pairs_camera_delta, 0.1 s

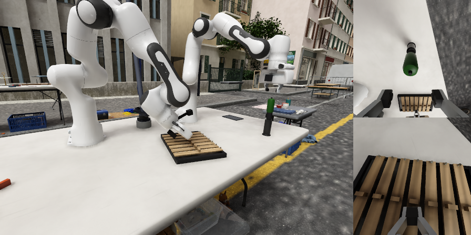R 45 86 842, 65 61 46, 41 23 -88, 0. L 544 -158 971, -6 97 24, 29 24 -93, 62. Camera 355, 2 -97 -25

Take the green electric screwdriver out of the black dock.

R: position x=-1 y=+2 z=+0 rotation rx=+0.2 ry=+0.0 rz=+0.0 | L: position x=+10 y=+9 z=+7 rotation rx=+0.4 ry=+0.5 rz=-2.1
